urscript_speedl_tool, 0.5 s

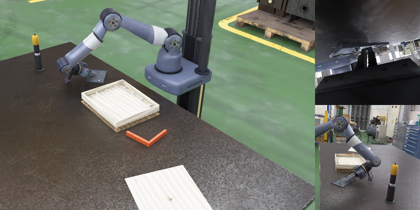R -310 1043 1940, 54 53 65, -77 0 64, 7. Base. Camera 1062, 3 54 84, 100 -5 0

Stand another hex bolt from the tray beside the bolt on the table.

speedl(in_tool([-0.008, 0.000, -0.007, 0.00, -0.01, 0.00]), a=5)
rq_move(247)
set_base([0.000, 0.000, 0.000])
